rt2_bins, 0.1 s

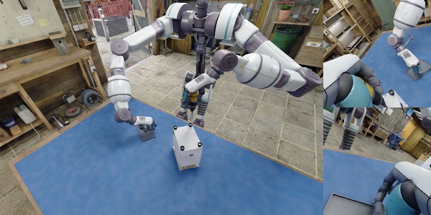R 577 -52 30, -15 15 -98, -69 69 21, 0, tips 24 49 133, 28 66 135, 9 56 78. L 517 221 357, 3 -2 -100, -80 60 -3, 26, tips 22 -33 153, 33 -77 154, 8 -82 154. Base. Camera 1087 481 843, -60 -49 -64, -60 80 -5

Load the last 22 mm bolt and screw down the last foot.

0 128 128 128 128 128 128 254 128 128 128 128 128 128 128 128 128 128 128 128 128 128 128 232 128 128 128 128 128 128 128 128 128 128 128 128
